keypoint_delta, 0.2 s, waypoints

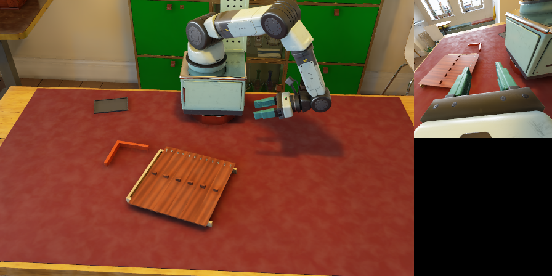R 179 935 1276, -96 27 10, 10 0 99, 56. Camera 1129, 0 64 77, 100 1 0

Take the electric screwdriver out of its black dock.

R558396620570608480558608480
